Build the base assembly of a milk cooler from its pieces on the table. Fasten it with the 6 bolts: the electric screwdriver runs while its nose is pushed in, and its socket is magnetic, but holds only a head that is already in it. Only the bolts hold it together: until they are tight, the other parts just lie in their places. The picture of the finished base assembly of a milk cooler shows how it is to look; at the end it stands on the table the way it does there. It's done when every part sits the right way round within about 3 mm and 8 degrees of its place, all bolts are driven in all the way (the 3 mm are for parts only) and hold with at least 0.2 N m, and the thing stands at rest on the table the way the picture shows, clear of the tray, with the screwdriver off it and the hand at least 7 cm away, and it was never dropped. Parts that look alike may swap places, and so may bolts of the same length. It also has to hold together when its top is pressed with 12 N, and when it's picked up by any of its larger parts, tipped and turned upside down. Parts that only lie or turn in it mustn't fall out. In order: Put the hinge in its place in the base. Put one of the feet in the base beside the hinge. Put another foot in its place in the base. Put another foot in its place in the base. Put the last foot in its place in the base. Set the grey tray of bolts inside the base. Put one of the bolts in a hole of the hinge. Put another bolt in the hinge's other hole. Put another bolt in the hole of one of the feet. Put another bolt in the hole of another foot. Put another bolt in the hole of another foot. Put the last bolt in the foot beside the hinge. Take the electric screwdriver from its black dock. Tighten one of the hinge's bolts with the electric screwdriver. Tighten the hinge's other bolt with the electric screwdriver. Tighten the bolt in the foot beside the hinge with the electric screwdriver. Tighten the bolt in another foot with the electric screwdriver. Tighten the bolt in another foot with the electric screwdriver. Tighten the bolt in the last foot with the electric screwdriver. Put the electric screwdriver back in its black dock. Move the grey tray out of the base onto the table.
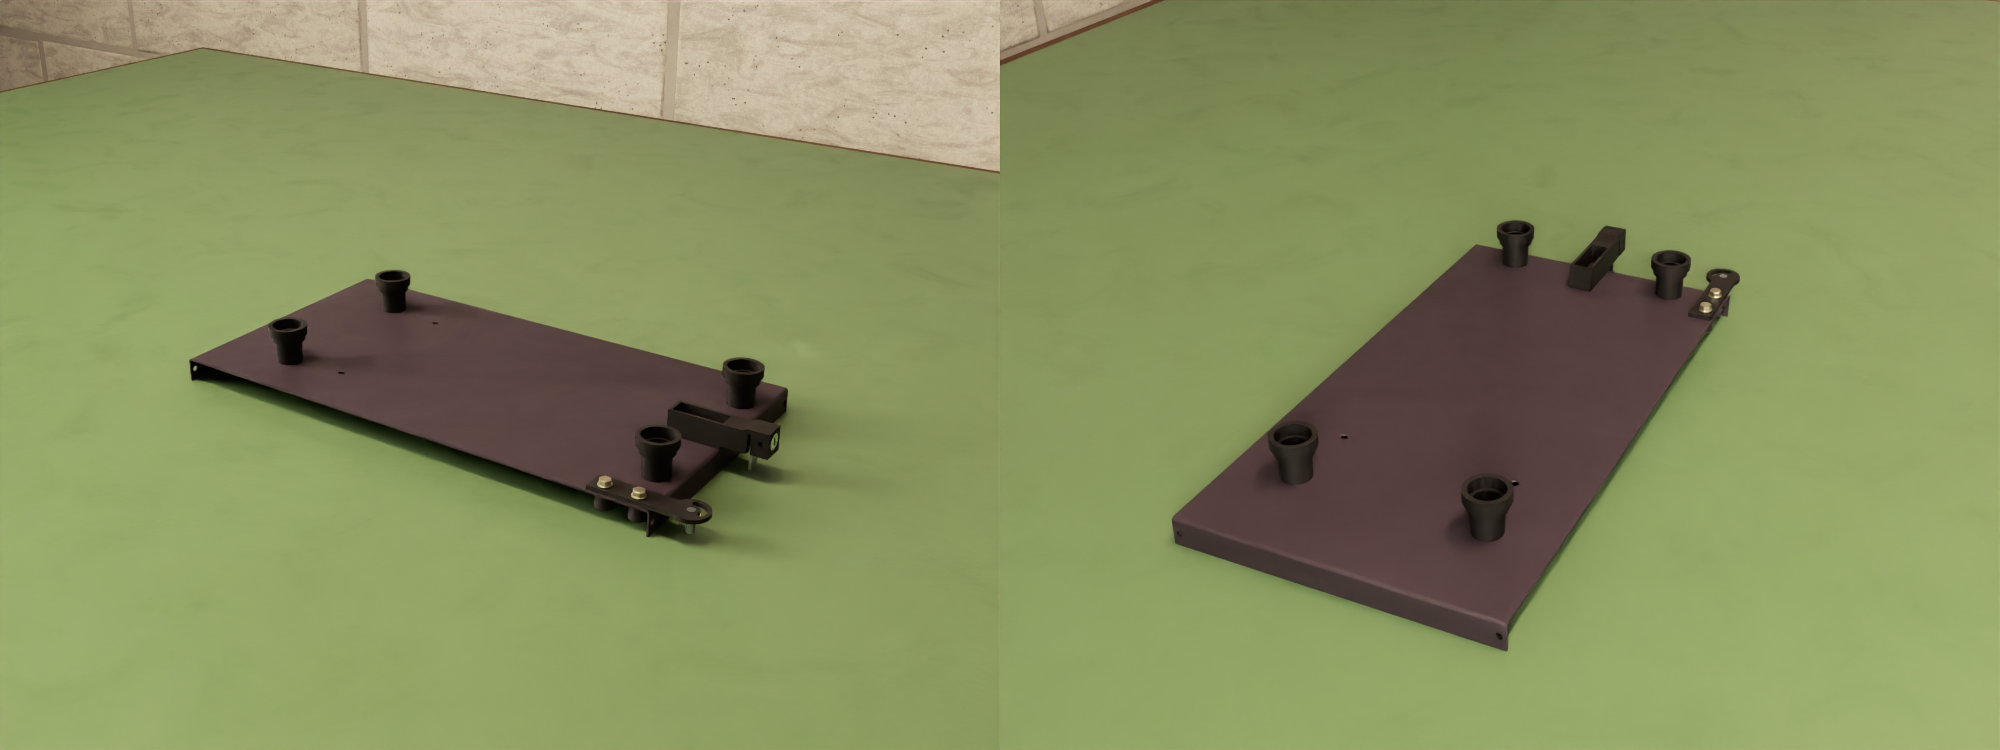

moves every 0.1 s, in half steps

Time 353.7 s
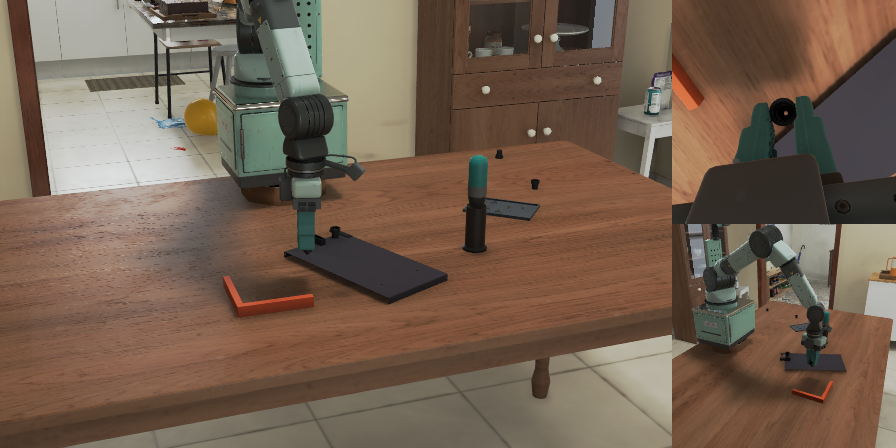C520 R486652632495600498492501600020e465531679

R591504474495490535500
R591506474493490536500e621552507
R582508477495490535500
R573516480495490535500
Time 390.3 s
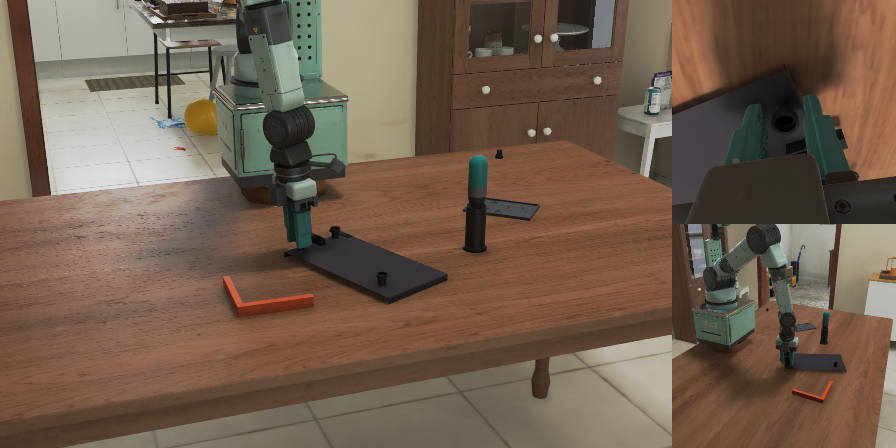C520 R480664665506600502451501587031e460527680

R503480500501500498500
R507456501503500497500e453472519
R533442507505500491500
R565444515510500485500
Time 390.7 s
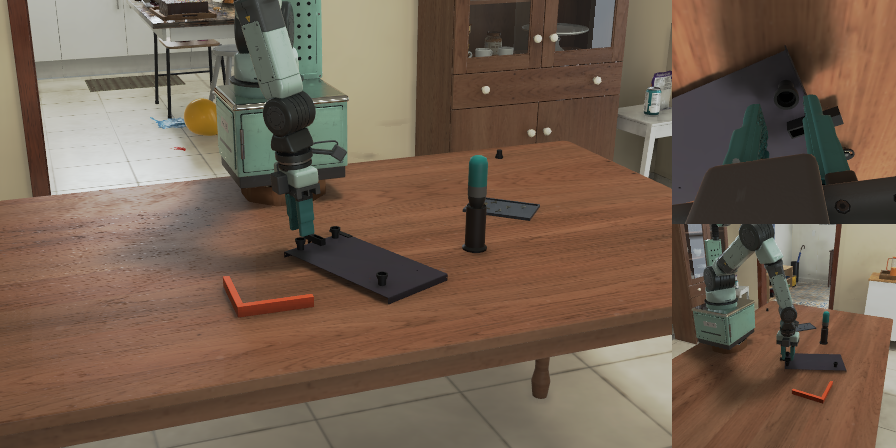C520 R483656665509600504452501587031e453523684

R589456524511500483500
R599470531508500484500
R600480539507500488500
R596486544507500488500
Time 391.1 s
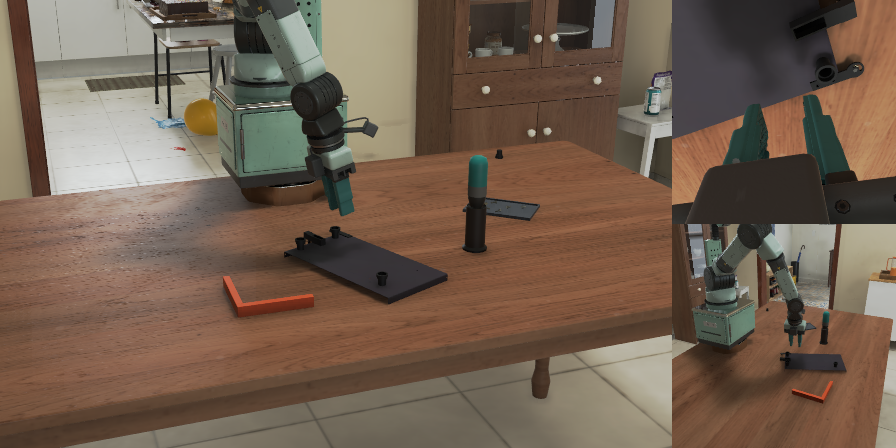C520 R503649672520598510452501588031e454521684

R594492547506500489500
R596494551505500491500e551508495
R595496555505500491500
R592498558505500491500
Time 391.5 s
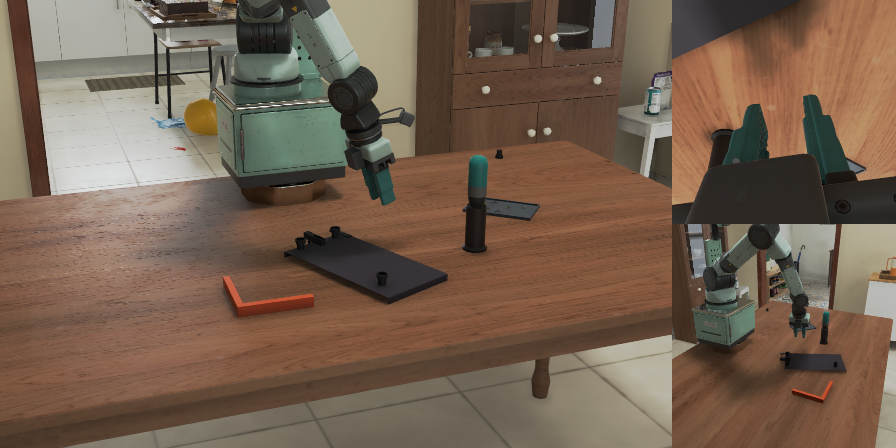C520 R523647682526595514452501588031e465522684

R591496565505500491500
R590494570504500493500
R586496572504500493500
R585498576504500493500
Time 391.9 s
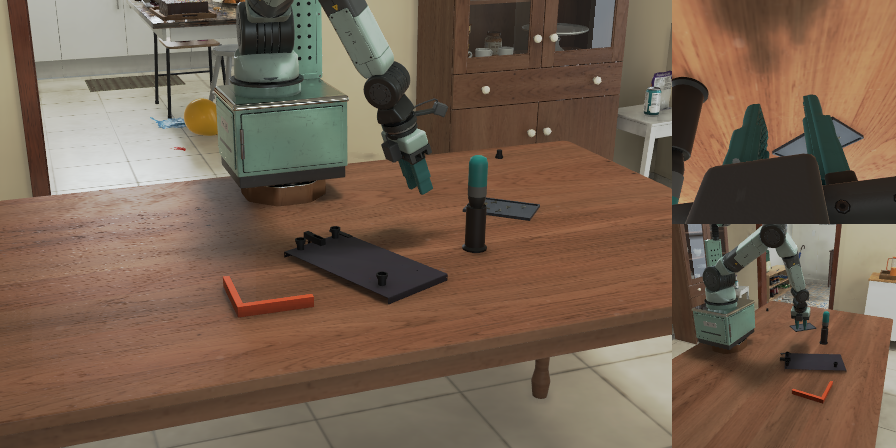C520 R542647696531593517452501588031e482522687

R580500579504500493500
R575500578504500493500
R574500583505500494500
R575500585505500494500
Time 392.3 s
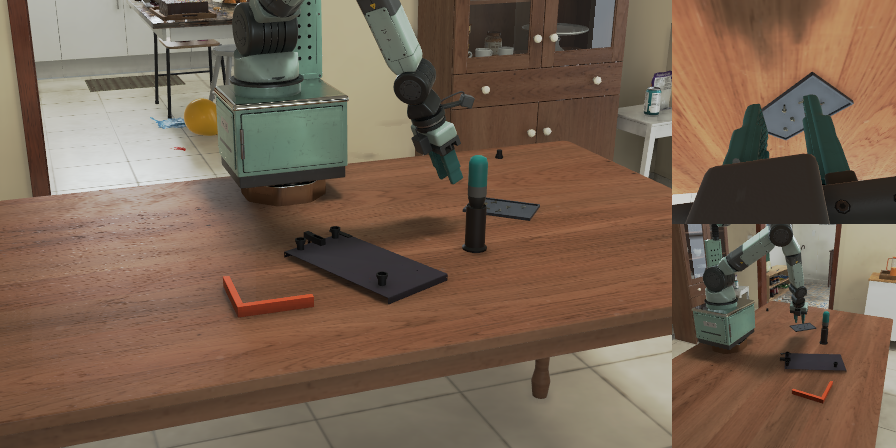C520 R559647714536591520452500588031e498522695

R569500586502500494500
R565502588502500494500
R561502590504500493500
R561500595504500493500
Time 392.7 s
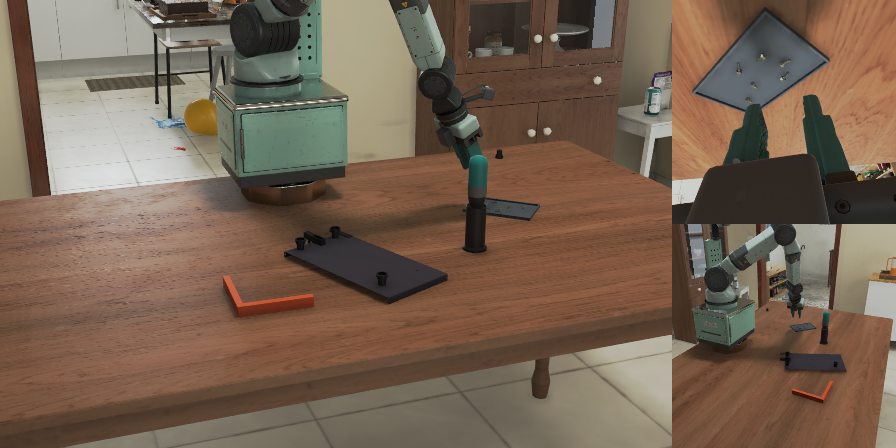C520 R574647733540589522452500588031e513523706

R557498594502500494500
R551500595504500495500
R549502595504500493500e551508573
R546504595504500493500
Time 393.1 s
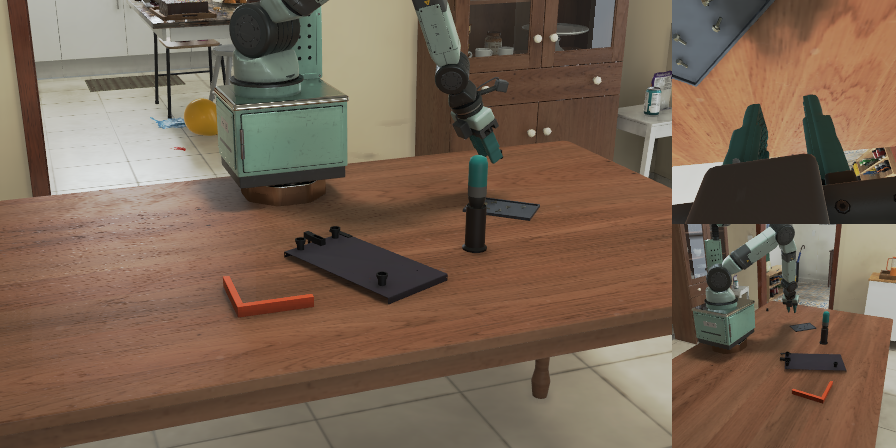C520 R585647753544587524452500588031e525524721

R543506601504500493500
R538506599504500493500
R535506602504500493500
R532506602505500494500
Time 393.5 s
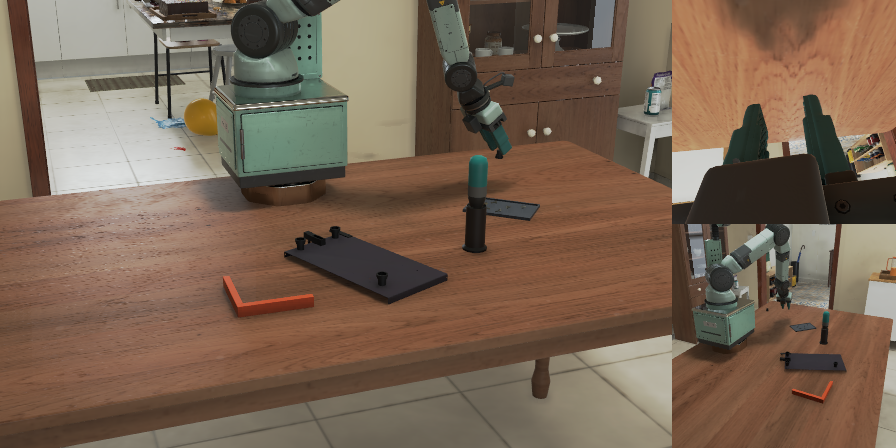C520 R594648774548584526452500588031e534527737

R528508607504500493500e528518585
R522512604504500493500
R519514609504500493500
R518518606505500491500
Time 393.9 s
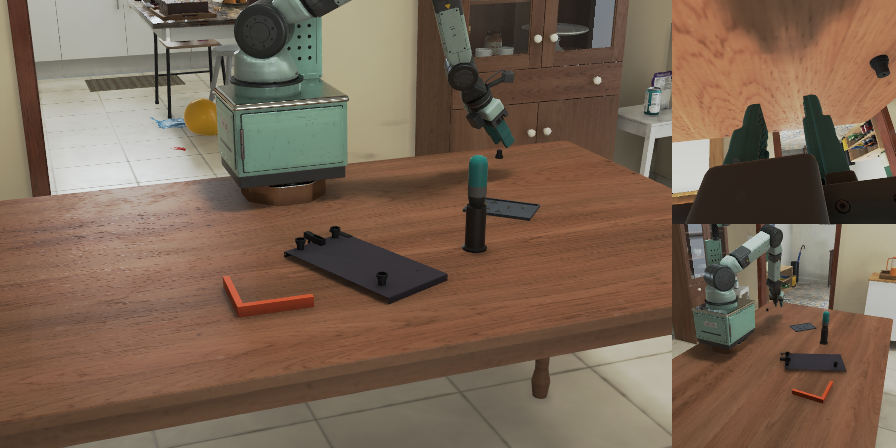C520 R600651797552580529452500588031e540532755

R513520610506500489500
R507524607506500489500
R502532601506500489500
R500540588507500488500
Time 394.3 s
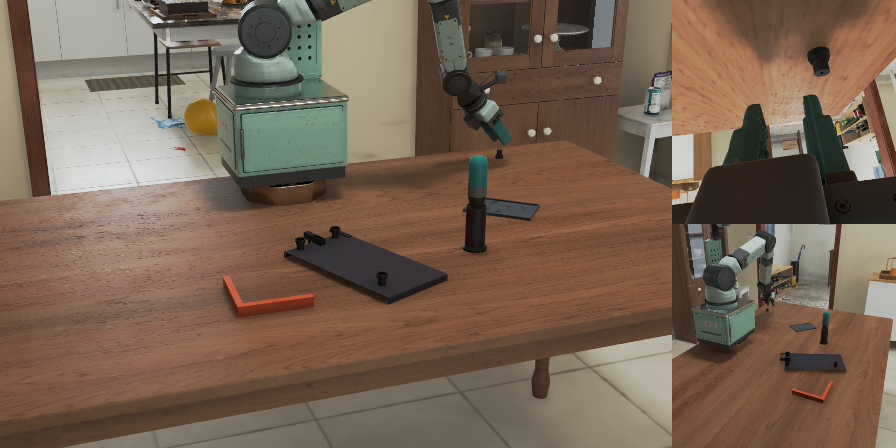C520 R602656820558575532452500588031e543541770

R498546558506500489500
R497548526504500493500
R499532504
R500514500
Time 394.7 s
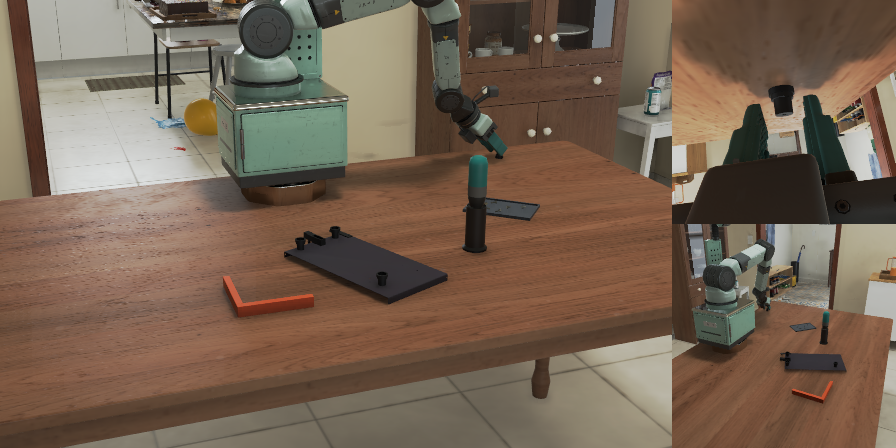C520 R601665828562571534452500588031e546552774

hold
hold
hold
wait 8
R500504500
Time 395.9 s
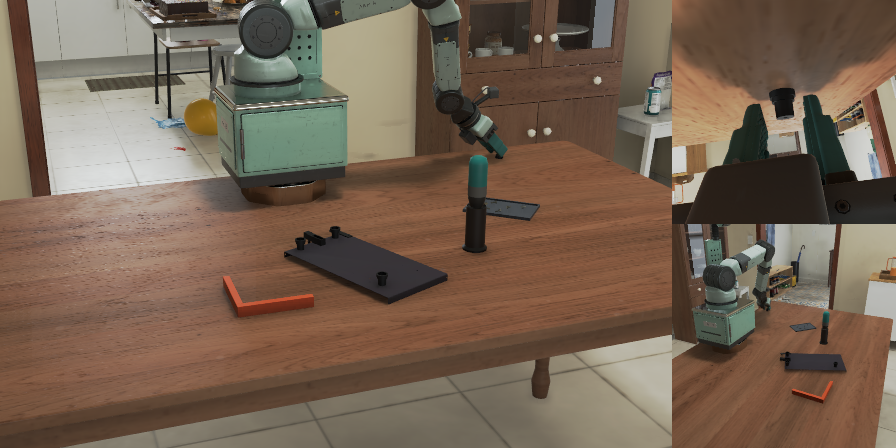C520 R602666828562571534452500588031e546552774

R500508500500498500470
R500508500
R500504500
hold
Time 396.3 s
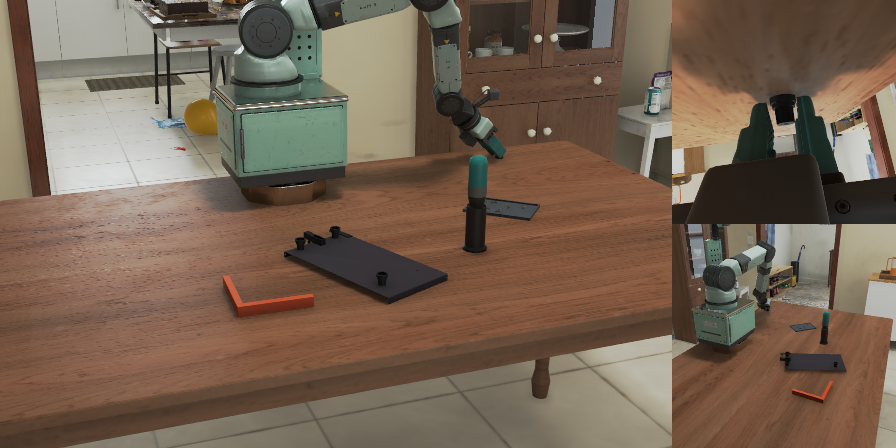C520 R602667828562571535451500587014e547554774

hold
hold
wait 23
Re504508485
Re512520458
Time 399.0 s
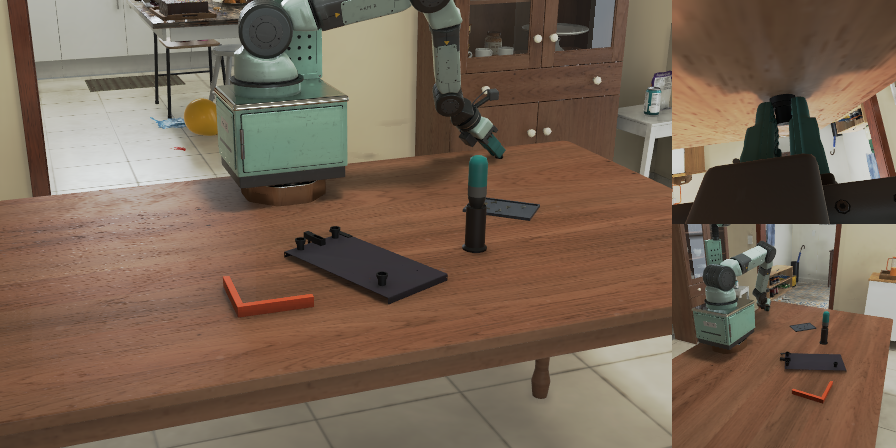C520 R602667828562571535451500587013e547554772

Re515534437
Re514540433
Re511548431
R500500500500500500500e508554431
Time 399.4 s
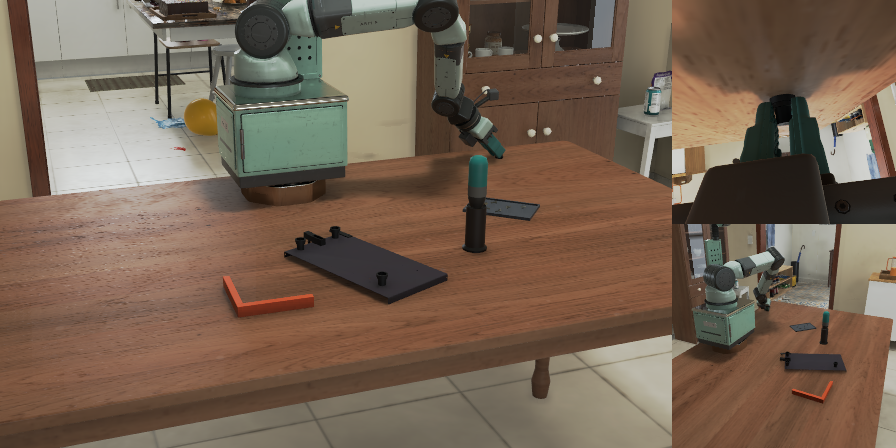C520 R602667828562571535451500587013e550562759

Re504560433
Re500568435
Re494572438
R503492500499498502500e495540459
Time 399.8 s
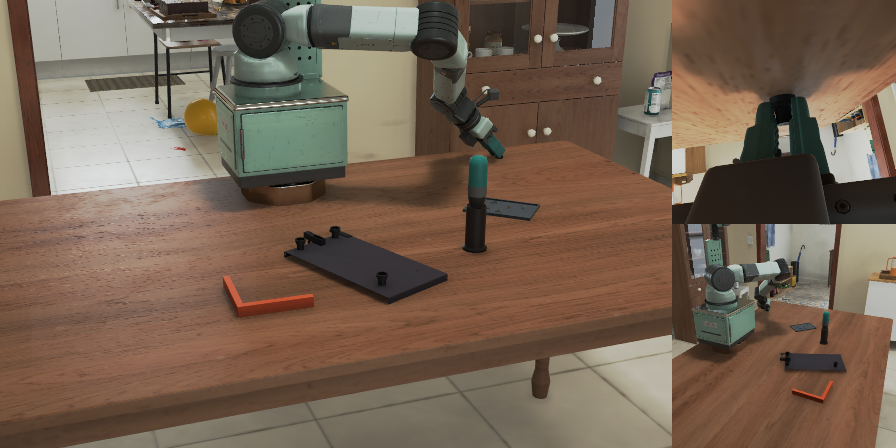C520 R602667828562571534451500587013e550576745

R501480498496494507500
R498476496493488515500
R495482493486484523500
R495486491482482524500
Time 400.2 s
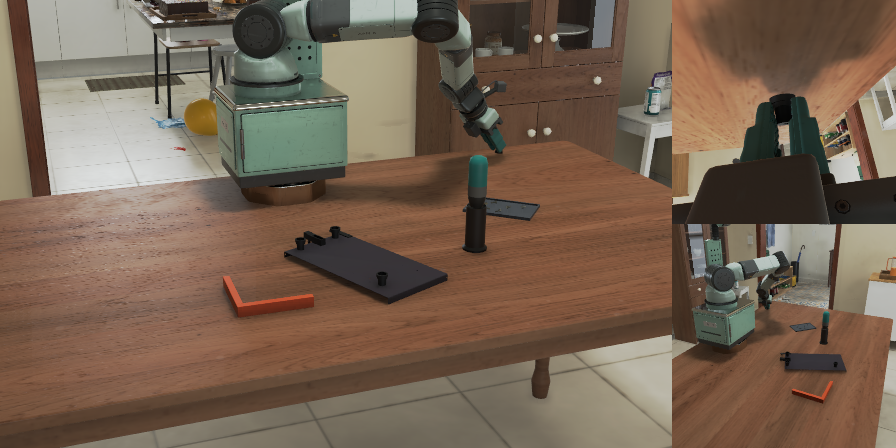C520 R601663827549580534443500582013e549566747

R495486488482484524500e491418558
R496484486482484522500e491444539
R494486485481484523500e496476517
R491492482480482525500
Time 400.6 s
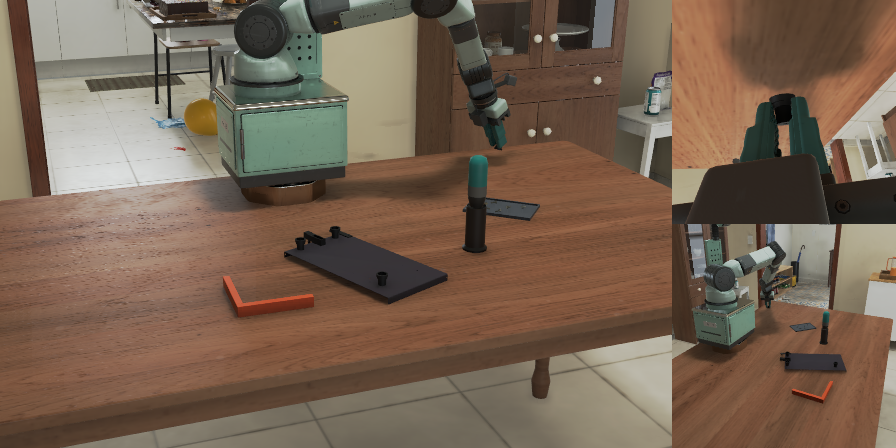C520 R600660824532591527434501575013e548554755

R488496480480480525500
R486496476477478525500
R486496476475480524500
R485500477475480521500
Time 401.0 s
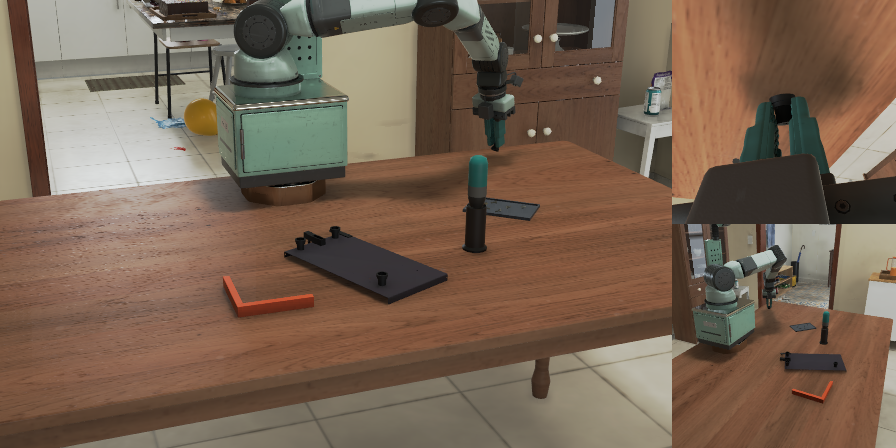C520 R598659819511598514423500564013e549559754

R486500476473480520500
R487500471473480520500
R486500473472480518500
R486502473470480517500
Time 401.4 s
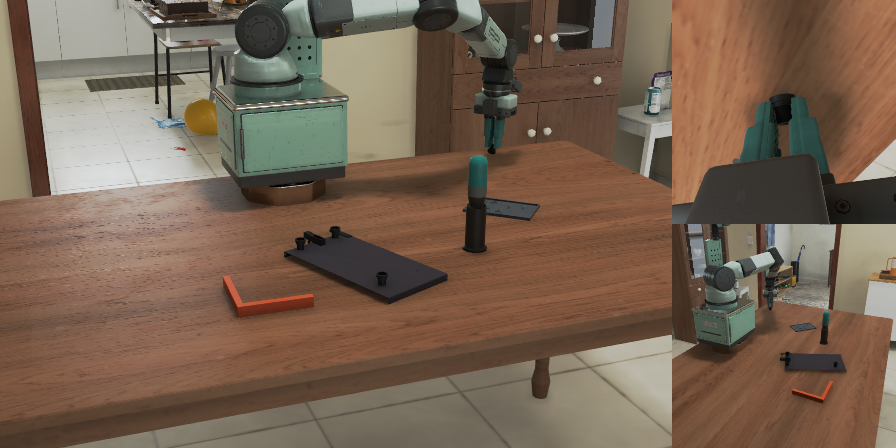C520 R595659813497600495415500552013e550562759

R486502473470480517500
R486502473470480514500
R488504474469480513500
R488506474469480513500
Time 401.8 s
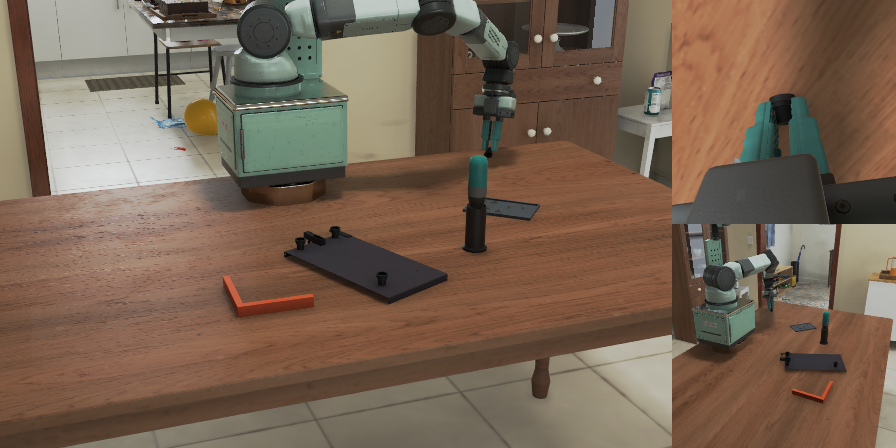C520 R592660807488595471408500538013e550566769

R486508476470480511500
R488508477468480510500
R488510483467480509500
R492514485468480507500
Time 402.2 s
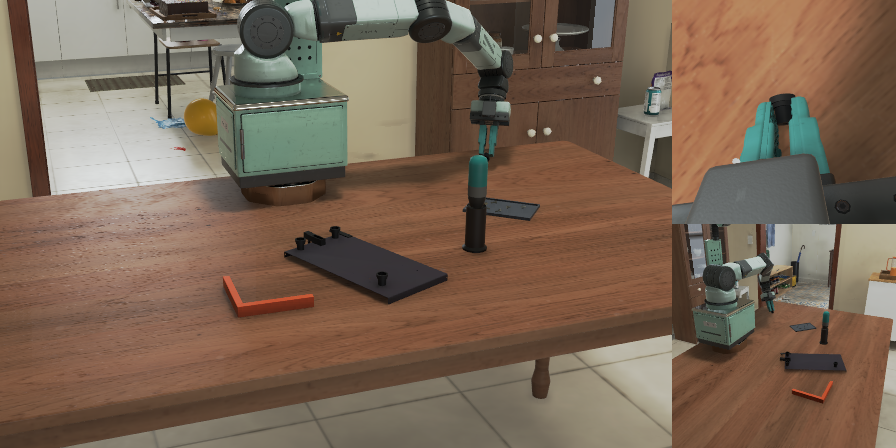C520 R589662803487585448403500524013e548572779

R493516486468480507500
R493518489469482506500
R494518492473484504500
R497516495480488502500
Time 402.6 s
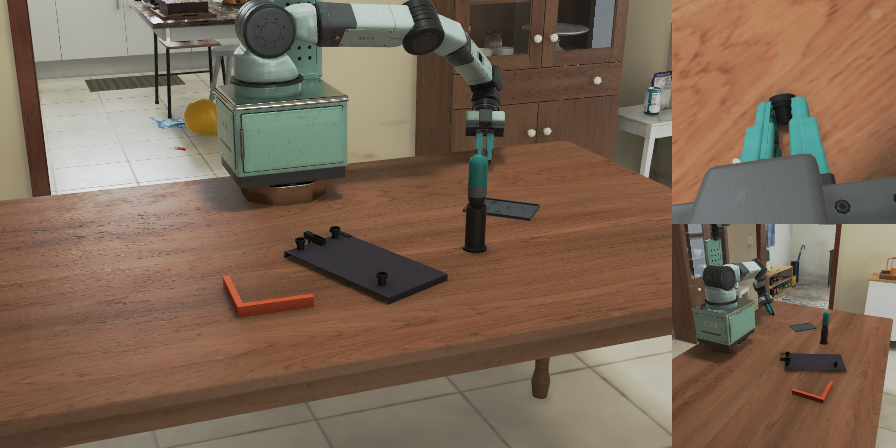C520 R588665801492572431401500512013e545580790

R500512497
R500510500497498500500
hold
hold
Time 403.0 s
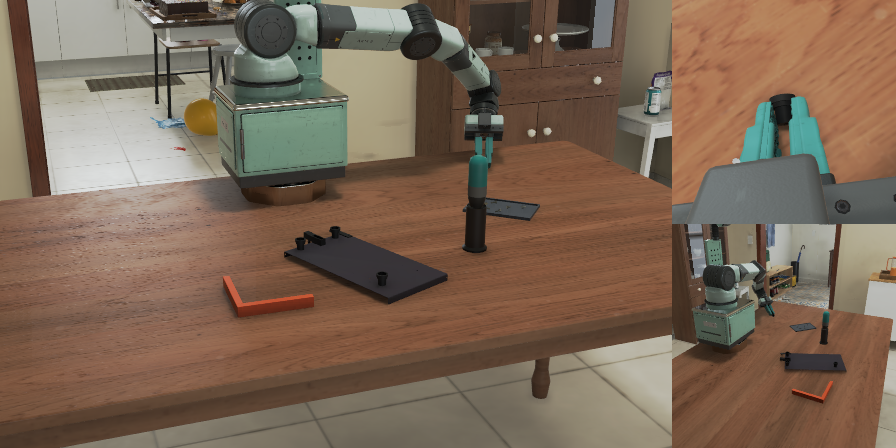C520 R588667800493570429401500510013e544583792

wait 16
R500500500500500500516
hold
hold
hold
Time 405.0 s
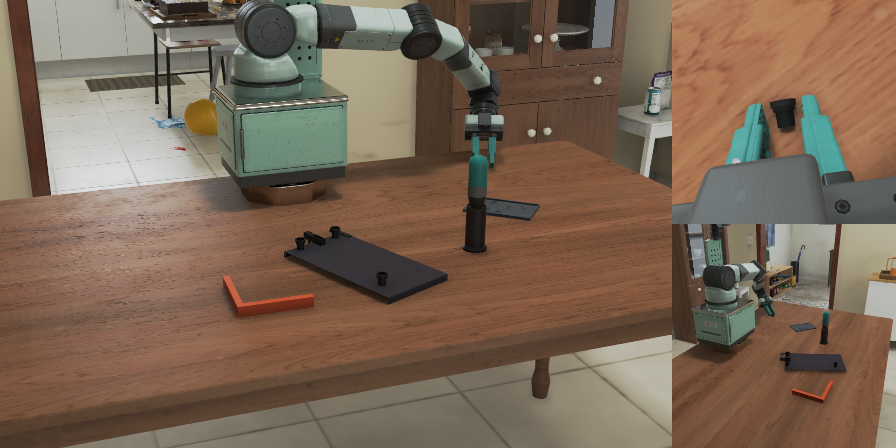C520 R588667800493570429401500510029e544583792

hold
R502500501506500499500
R502500501514500499500
R500498500524500496500
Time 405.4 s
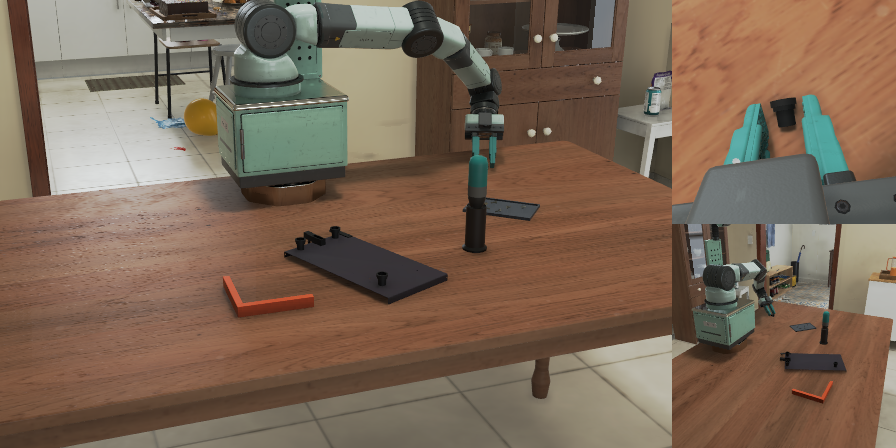C520 R588667800493573432401500510029e545581790

R500498500531500497500
R501498498537500497500
R500500500538500498500
R500500500538500498500
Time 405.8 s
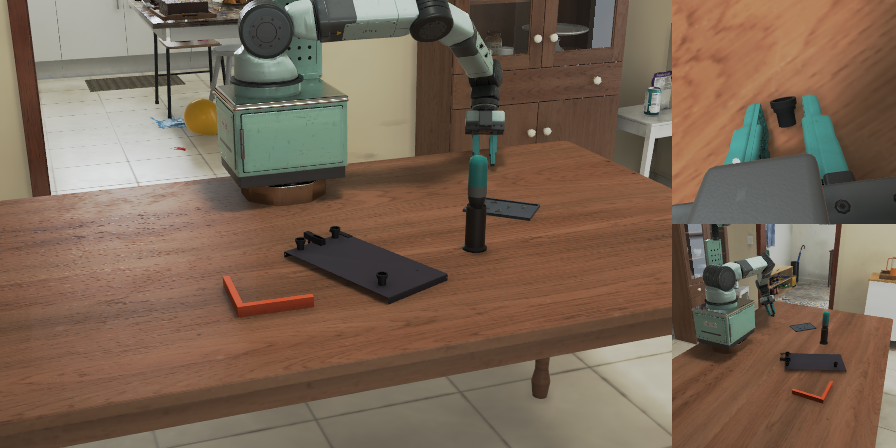C520 R588667800496588452400500510029e549570775

R500500500537500497500e506460427
R498500499537500497500
R498500499538500498500
R500500500539502496500
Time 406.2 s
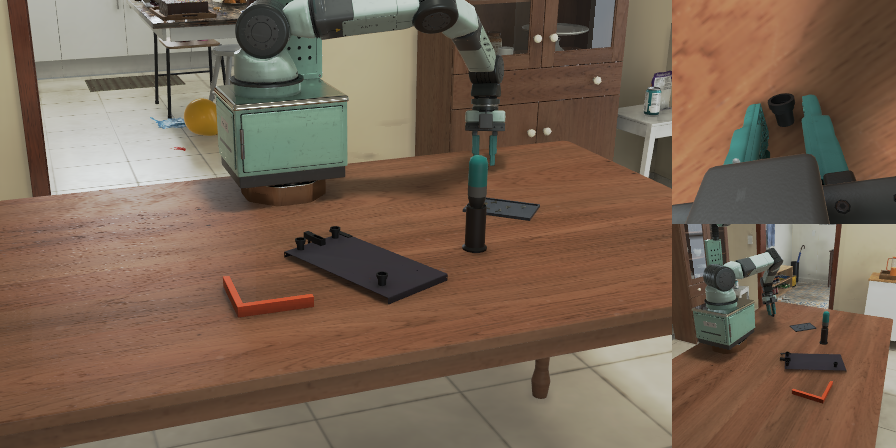C520 R588667800498597477400500510029e550563759

R500500500539502496500
R500502500538500498500
R498500499538500498500
R498500499537500497500
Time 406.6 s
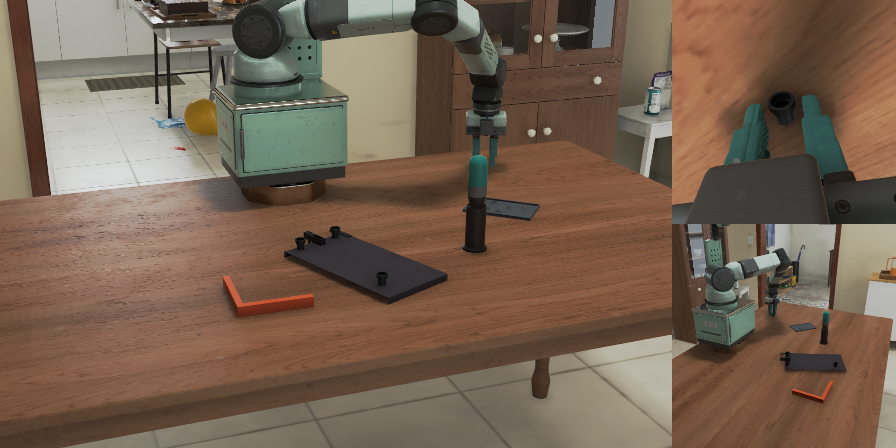C520 R588667800501600505401500510029e548563742

R500500497537500497500
R500502500538500498500
R500502500538500498500
R500502500538500495500
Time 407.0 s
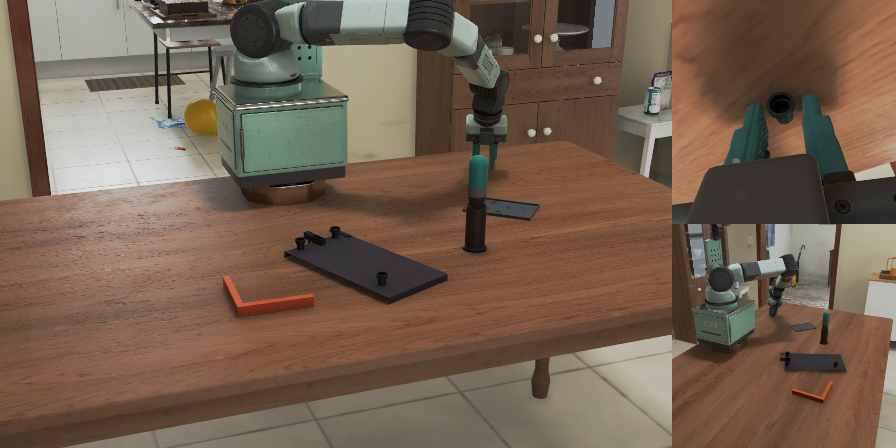C520 R588667800503595533401500510029e544569725

R501502498538500495500
R500502500537500497500
R501502498535500498500
R501500498533500498500
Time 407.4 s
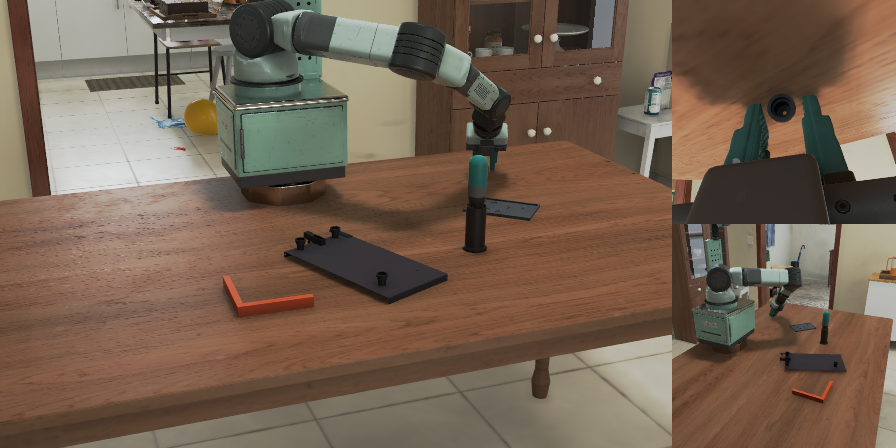C520 R588667800506582557401500510029e537583711

R500500500525500498500
R500500500515500497500
hold
hold
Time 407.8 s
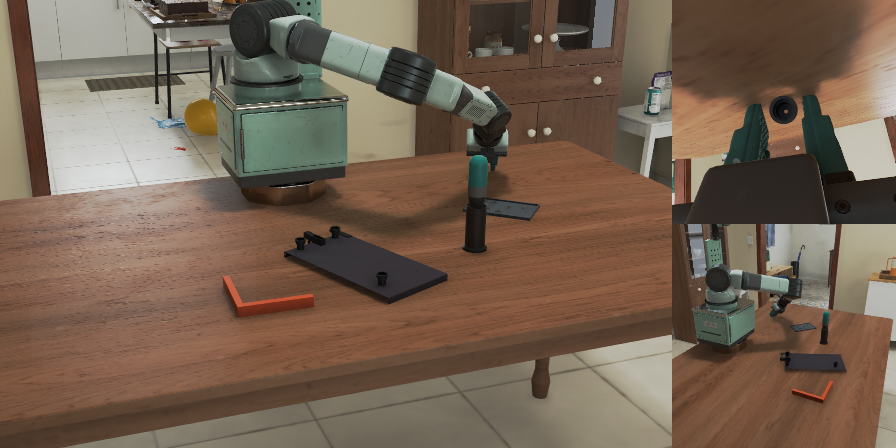C520 R588667800507574566401500510029e532592706

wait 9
R500500500500500500471
hold
hold
hold
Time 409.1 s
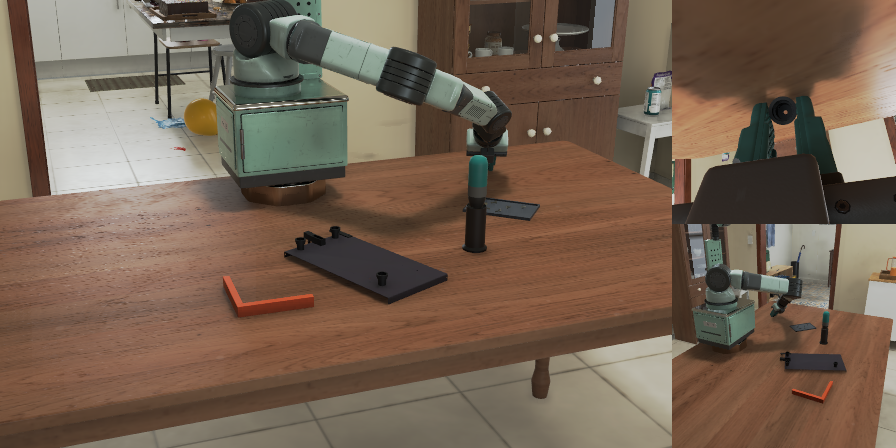C520 R588667800507574566401500510020e532592706

hold
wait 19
R500494497499500502500
R498482493494496501500
R495470481487492500500
